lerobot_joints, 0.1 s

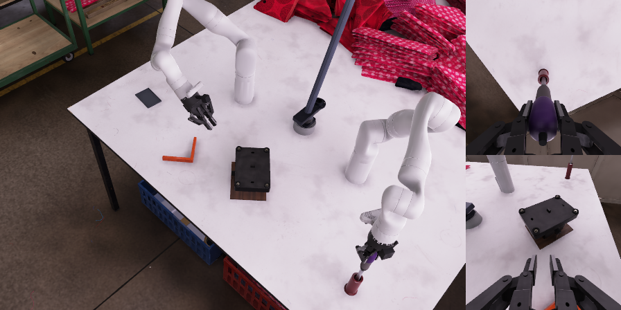R joints -51 46 -61 109 -11 51 104, 419 -192 200, -13 73 -67, 98 17 0, 21. L joints -53 35 -37 73 21 79 137, 496 609 267, 0 0 -100, -87 50 0, 34. Camera 1298 722 1573, -47 -42 -78, -69 72 3
{"right_j1.pos": -50.6, "right_j2.pos": 46.4, "right_j3.pos": -60.7, "right_j4.pos": 109.3, "right_j5.pos": -10.6, "right_j6.pos": 51.4, "right_j7.pos": 104.1, "right_grip.pos": 25, "left_j1.pos": -53.1, "left_j2.pos": 34.9, "left_j3.pos": -37.1, "left_j4.pos": 72.7, "left_j5.pos": 20.7, "left_j6.pos": 78.9, "left_j7.pos": 136.9, "left_grip.pos": 40}

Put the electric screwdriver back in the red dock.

{"right_j1.pos": -50.6, "right_j2.pos": 46.4, "right_j3.pos": -60.7, "right_j4.pos": 109.3, "right_j5.pos": -10.6, "right_j6.pos": 51.4, "right_j7.pos": 104.1, "right_grip.pos": 25, "left_j1.pos": -53.2, "left_j2.pos": 36.3, "left_j3.pos": -36.4, "left_j4.pos": 77.4, "left_j5.pos": 21.6, "left_j6.pos": 73.1, "left_j7.pos": 135.7, "left_grip.pos": 23}
